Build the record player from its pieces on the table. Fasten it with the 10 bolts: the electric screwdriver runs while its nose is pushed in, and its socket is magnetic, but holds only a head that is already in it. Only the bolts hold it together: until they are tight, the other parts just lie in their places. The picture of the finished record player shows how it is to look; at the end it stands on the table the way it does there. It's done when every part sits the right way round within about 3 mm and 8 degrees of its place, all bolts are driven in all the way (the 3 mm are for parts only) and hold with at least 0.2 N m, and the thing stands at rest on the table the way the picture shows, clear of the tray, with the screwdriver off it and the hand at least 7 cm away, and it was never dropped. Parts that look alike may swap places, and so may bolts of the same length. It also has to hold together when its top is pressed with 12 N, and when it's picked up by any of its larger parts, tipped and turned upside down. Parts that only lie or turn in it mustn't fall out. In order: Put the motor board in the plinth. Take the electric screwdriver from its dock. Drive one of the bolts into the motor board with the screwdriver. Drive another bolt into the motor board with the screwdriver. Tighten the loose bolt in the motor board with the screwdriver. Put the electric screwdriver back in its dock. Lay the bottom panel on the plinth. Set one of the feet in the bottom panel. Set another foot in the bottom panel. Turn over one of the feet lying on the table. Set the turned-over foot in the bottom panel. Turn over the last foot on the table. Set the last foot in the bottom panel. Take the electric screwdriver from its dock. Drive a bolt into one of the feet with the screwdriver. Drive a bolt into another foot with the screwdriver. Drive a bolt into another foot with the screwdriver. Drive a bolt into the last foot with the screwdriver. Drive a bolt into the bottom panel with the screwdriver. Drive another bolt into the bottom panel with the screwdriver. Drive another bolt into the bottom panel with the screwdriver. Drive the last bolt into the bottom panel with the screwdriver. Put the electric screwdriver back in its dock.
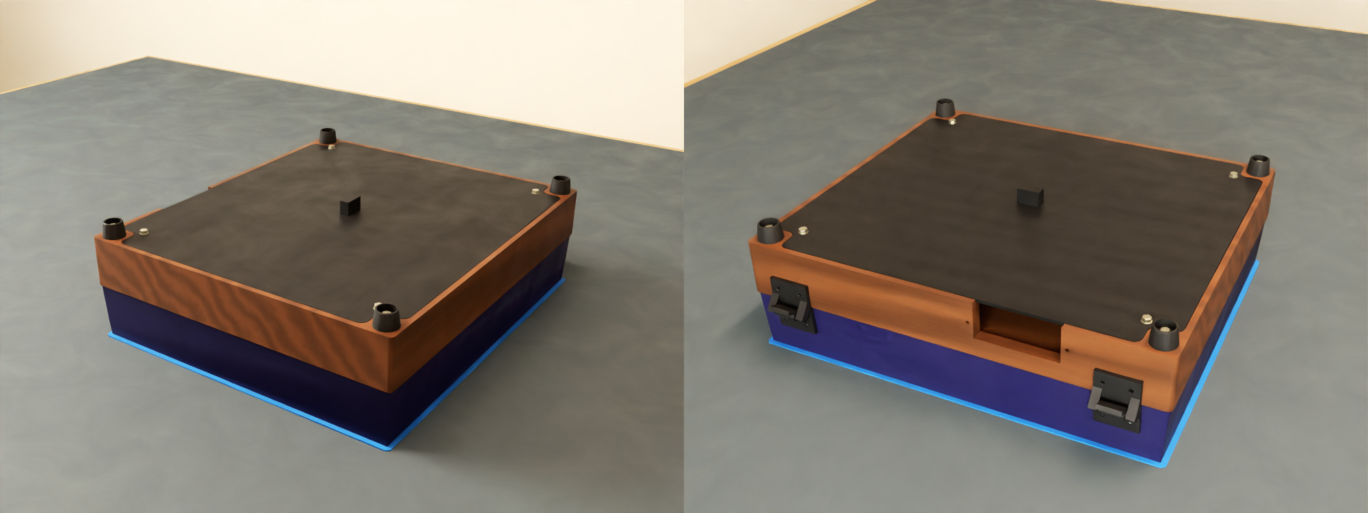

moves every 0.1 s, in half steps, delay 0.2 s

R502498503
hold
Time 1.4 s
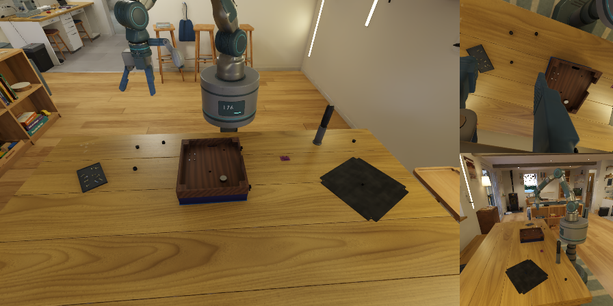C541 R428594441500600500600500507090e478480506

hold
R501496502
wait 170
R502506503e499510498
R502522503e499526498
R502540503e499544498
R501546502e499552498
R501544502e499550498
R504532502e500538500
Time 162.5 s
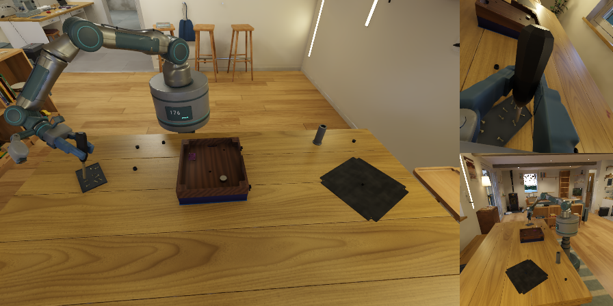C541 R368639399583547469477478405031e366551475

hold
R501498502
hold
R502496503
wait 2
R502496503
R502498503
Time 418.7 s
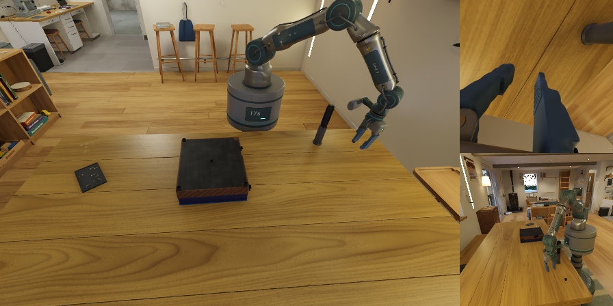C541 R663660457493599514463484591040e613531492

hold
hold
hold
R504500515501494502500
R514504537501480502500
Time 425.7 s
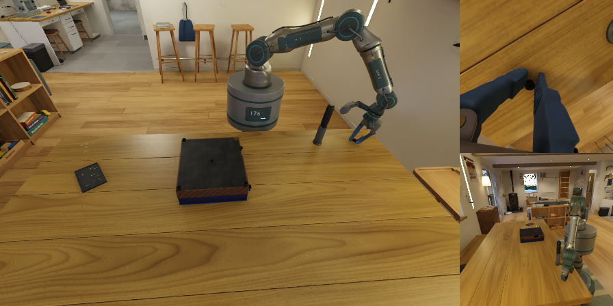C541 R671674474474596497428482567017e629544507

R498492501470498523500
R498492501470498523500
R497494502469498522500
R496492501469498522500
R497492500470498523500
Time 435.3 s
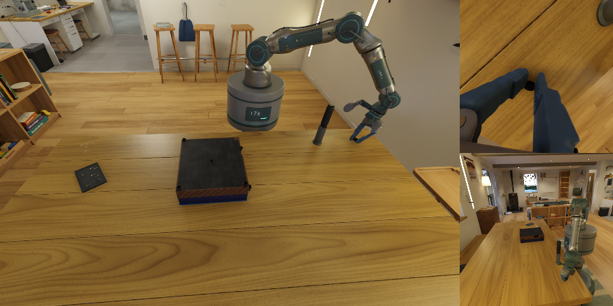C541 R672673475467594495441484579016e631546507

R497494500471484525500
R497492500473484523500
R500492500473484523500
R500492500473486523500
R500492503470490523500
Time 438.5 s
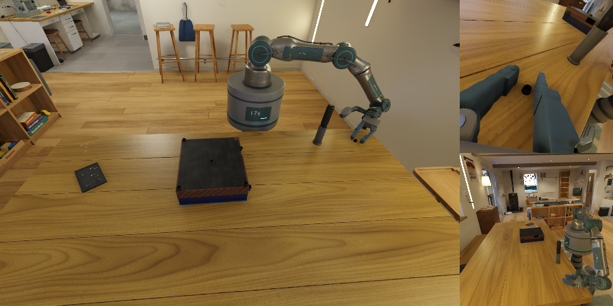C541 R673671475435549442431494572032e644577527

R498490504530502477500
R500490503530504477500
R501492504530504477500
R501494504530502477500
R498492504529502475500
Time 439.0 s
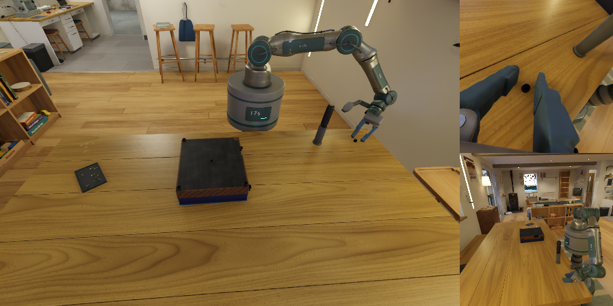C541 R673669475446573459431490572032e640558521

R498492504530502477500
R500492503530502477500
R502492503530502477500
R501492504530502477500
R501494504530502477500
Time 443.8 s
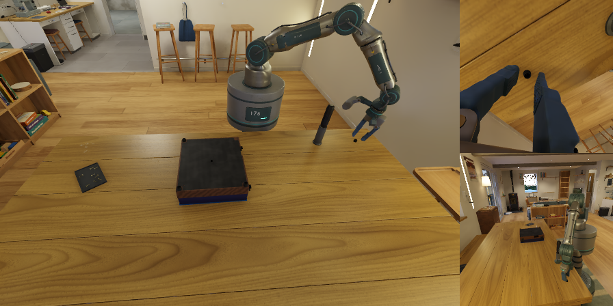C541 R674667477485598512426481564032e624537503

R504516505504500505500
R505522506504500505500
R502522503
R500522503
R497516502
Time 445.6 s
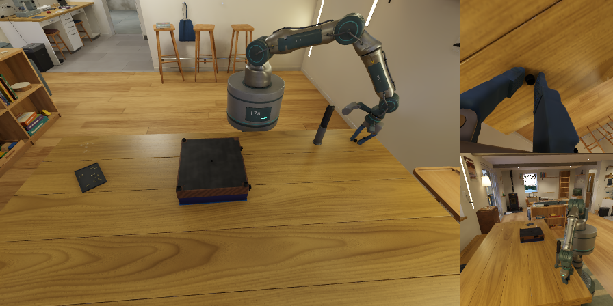C541 R675676478483597515426477564022e627546501

R497496502
hold
hold
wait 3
R498498501500500500488
hold
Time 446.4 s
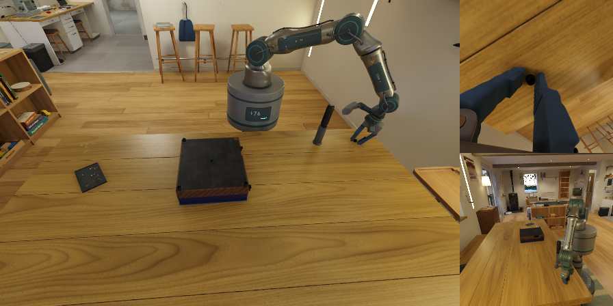C541 R675676478483597515426477564022e627546501

R498500501
hold
R501500502
R501500502500500500496
R501500502500500500505
hold
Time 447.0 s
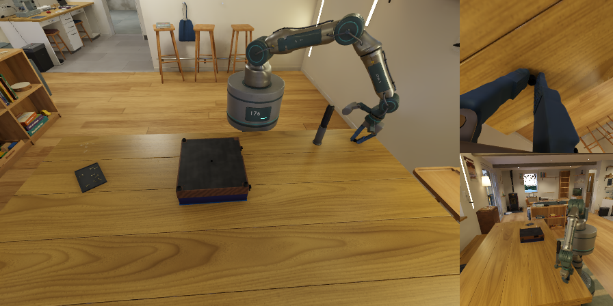C541 R676676478482597515426477564014e627546501

R498500501
hold
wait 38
R498496501
R498492501
R497484500
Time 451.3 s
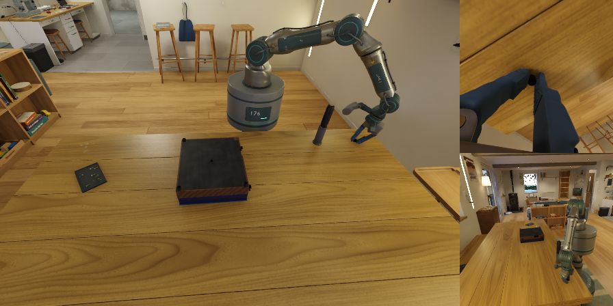C541 R676676477482597515427477564014e627546501

R496480495
R496478485
R493480475
R492482463
R489488456
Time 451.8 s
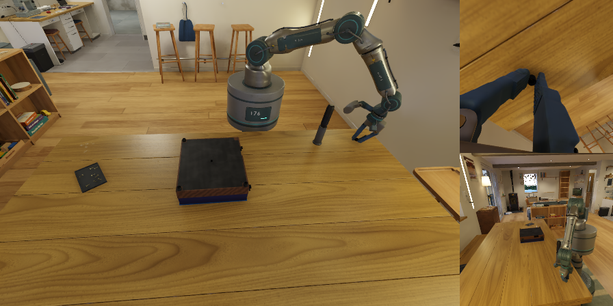C541 R675672474482597515426477564014e626544500

R487494450
R483498445
R481498442
R476498443
R473496445
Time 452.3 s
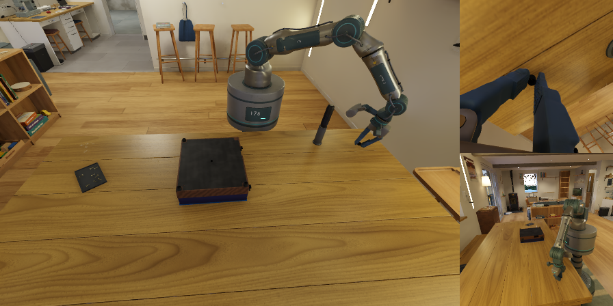C541 R672671461482597515426477564014e623547493

R469496446
R467496447
R465496451
R462496454
R460496455
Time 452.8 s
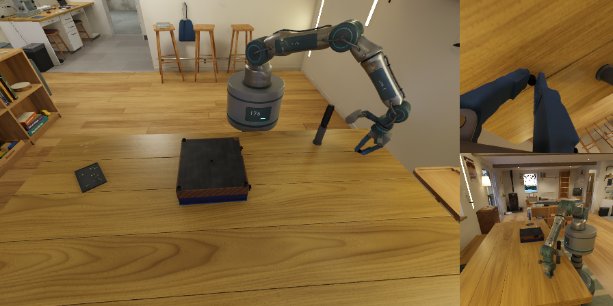C541 R665671447483597515426477564014e618549485

R458498454
R454496457
R452496461
R450494465
R447496470
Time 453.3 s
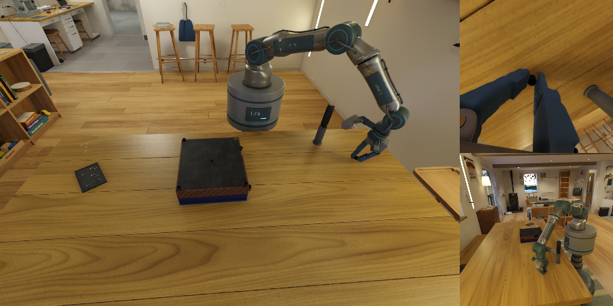C541 R655671436483597515426477564014e613549480

R444498473
R443496475
R443494478
R441488482
R439486486
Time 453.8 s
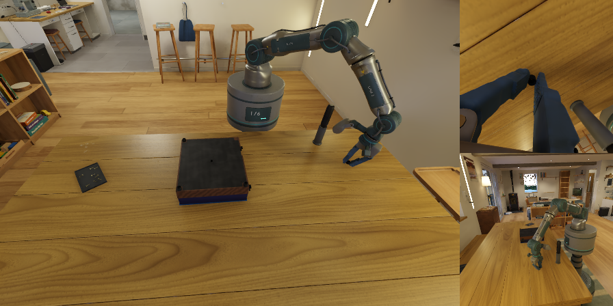C541 R640670428483597515426477564014e605546474

R437480487
R438480492
R440478493
R439480496
R439478496
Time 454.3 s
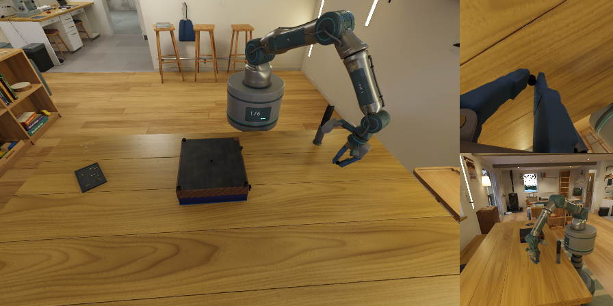C541 R626667425483597515426477564014e598540472

R440478501
R440476503
R440478503
R439478506
R439480509
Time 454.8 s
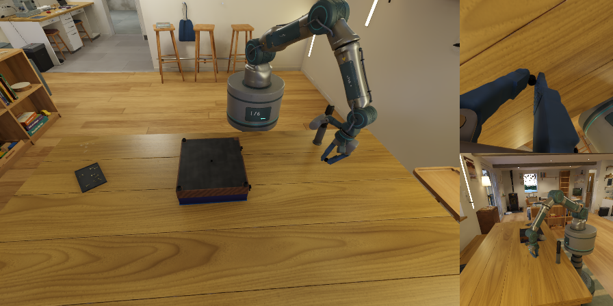C541 R610662424483597515426477564014e588530472

R439480512
R439480512
R440478511
R441478512
R441478512
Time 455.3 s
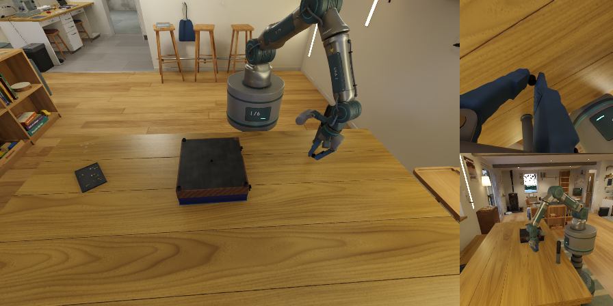C541 R594657426483597515426477564014e579522473

R441480512
R440480513
R439480516
R441478518
R441478518
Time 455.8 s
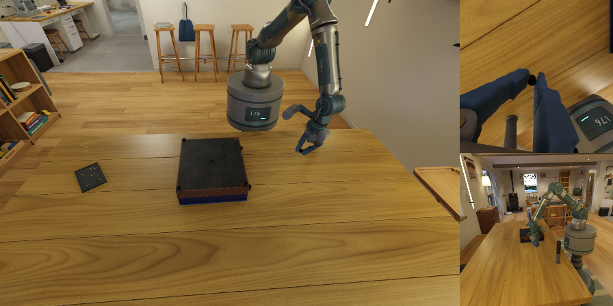C541 R580652430483597515426477564014e570515476

R440480521
R440482523
R441482522
R443482521
R444484523
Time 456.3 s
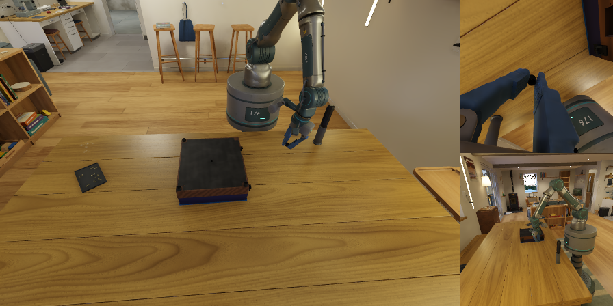C541 R566648434483597515426477564014e563509479

R443488524
R441490522
R441492522
R441496522
R441500525
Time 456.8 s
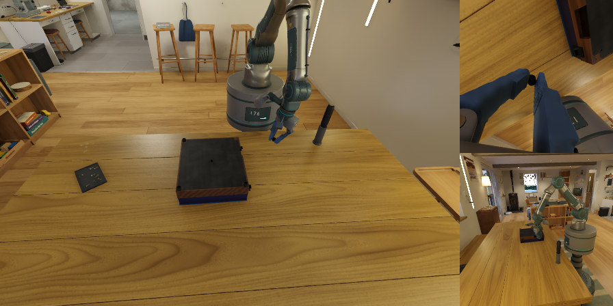C541 R550645440483597515426477564014e553504483

R441498525
R441496525
R441496525
R441496525
R441498525
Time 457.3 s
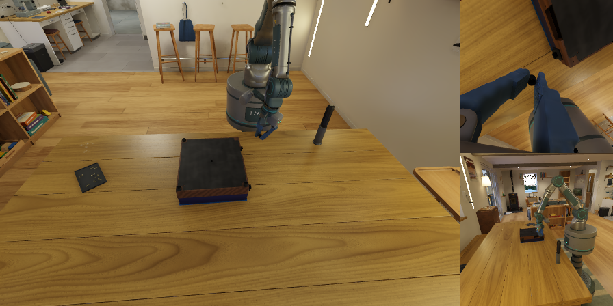C541 R535645445483597515426477564014e545501486

R443500524
R444500523
R447498520
R455498517
R464500515
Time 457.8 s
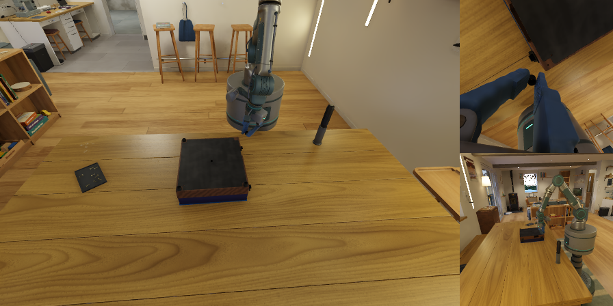C541 R520646451483597515426477564014e537500488

R474500512
R483500508
hold
hold
hold
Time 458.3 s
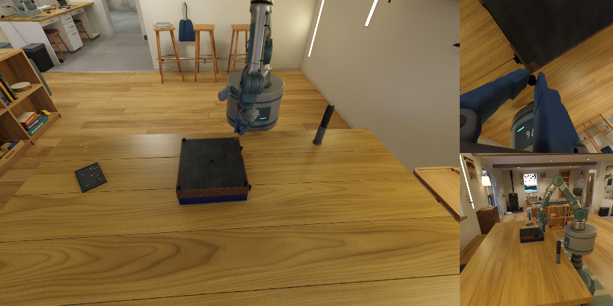C541 R514646453483597515426477564014e533500489

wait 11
R500500503
R496504501
R493512498
R491522494
R491528494
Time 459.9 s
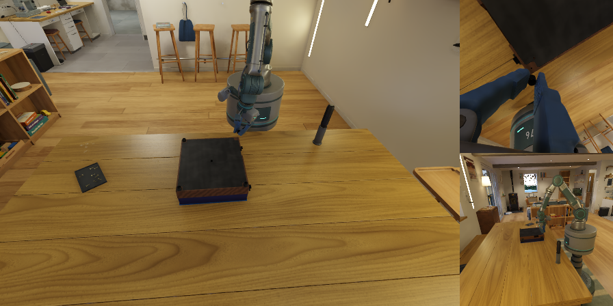C541 R513647453483597515426477564014e533500488

R495524496
R500514500
R501504502
hold
hold
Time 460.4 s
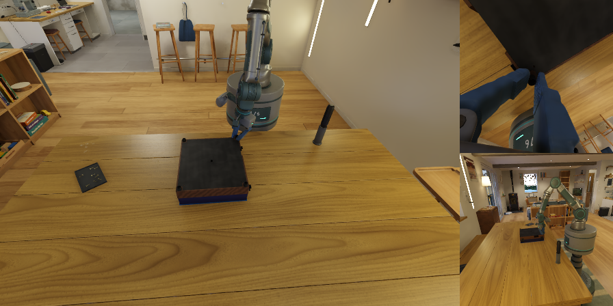C541 R512653452483597515426477564014e531504483

R501498502
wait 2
R501500502
R500502503
R498504501
R500504500
R501504502
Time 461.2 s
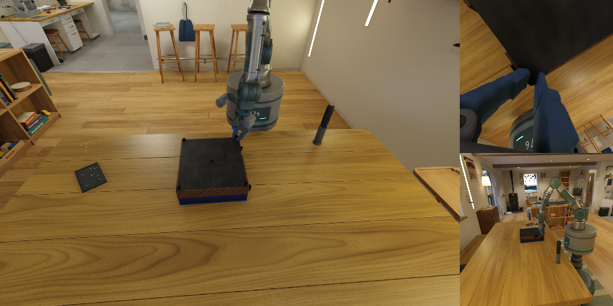C541 R512654452483597515426477564014e531505482

R501498502
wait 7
R502498503
R504498505
hold
hold
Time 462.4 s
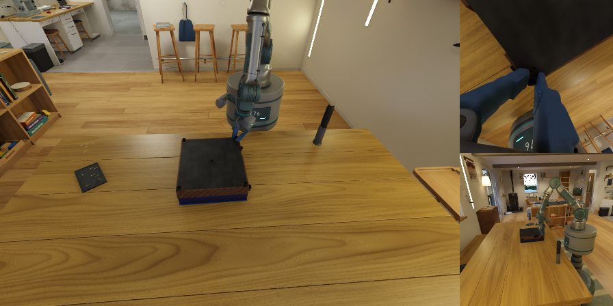C541 R511654452483597515426477564014e531505482

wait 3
R500498503499500498514
R500498503499500498507
R501498502500500500500
hold
R503500500
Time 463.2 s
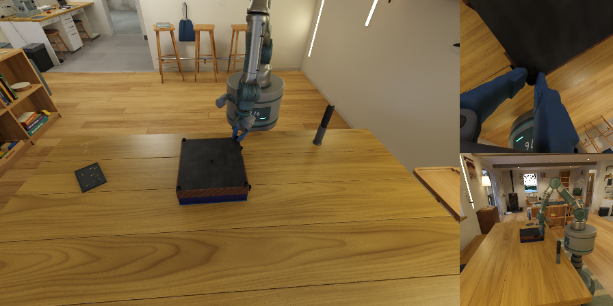C541 R511654452483598515426478564023e531505483

hold
hold
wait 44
R498496504
R496490505
R498482504
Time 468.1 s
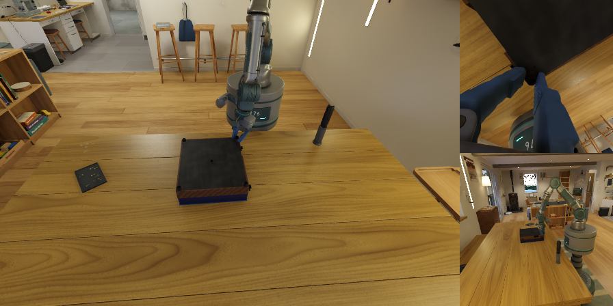C541 R512654452483597515426477564021e531505482

R500472503
R501456502
R502448503
R502452503
R501468502
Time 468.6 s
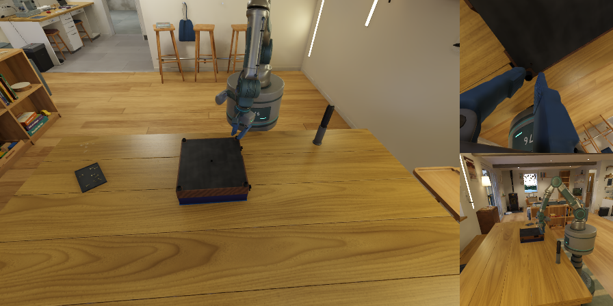C541 R511647452483597515426477564021e532500489

R501484502
hold
R501498502
hold
hold
B500497500
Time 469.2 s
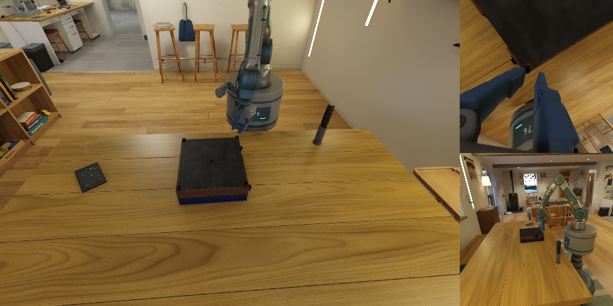C541 R511642452483597515426477564021e532498492

B500490500
B500479500
B500469500
B500460500
B500452500
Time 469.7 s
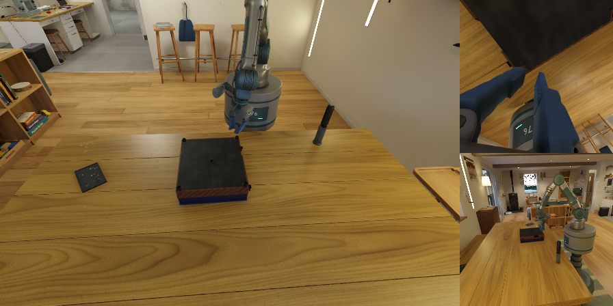C541 R506642452483597515426477564021e529498491

B500444500
B500438500
B500433500
B500429500
B500427499
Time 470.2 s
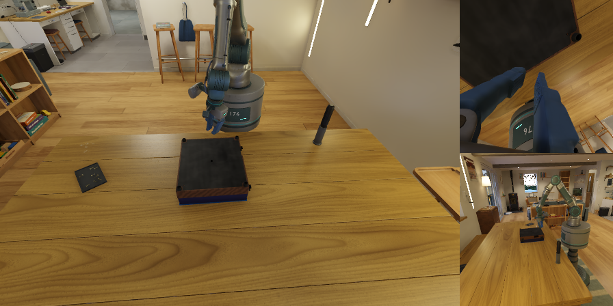C541 R479642450483597515426477564021e503498490

B500427499
B500428500
B500430500
B500434500
B500440500
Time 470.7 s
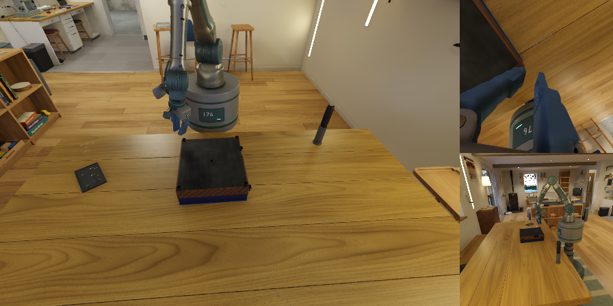C541 R438642447483597515426477564021e459498487

B500447500
B500454500
B500462500
B500472500
B500483500
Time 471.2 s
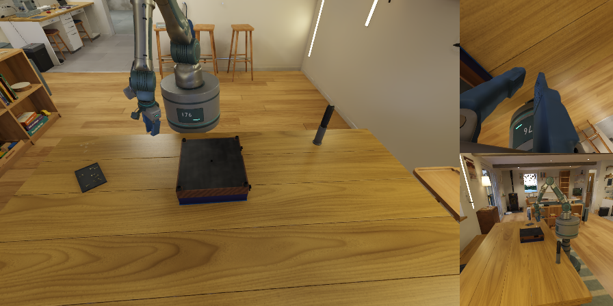C541 R412642446483597515426477564021e433498485

B500493500
hold
hold
hold
hold
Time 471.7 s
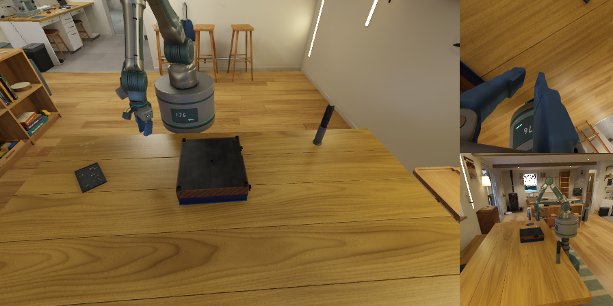C541 R408642445483597515426477564021e429498485

hold
hold
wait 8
R502498503500500500537
R512498509501498502500
R525496516500496503500
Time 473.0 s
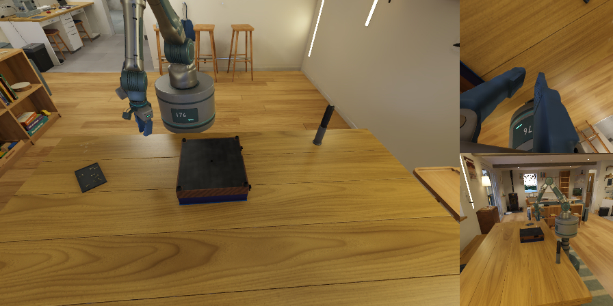C541 R408642446483597515426477564023e429498485

R547494525499492506500
R568492533500490510500
R584490541501486512500
R592490545500484513500
R595490545500484513500
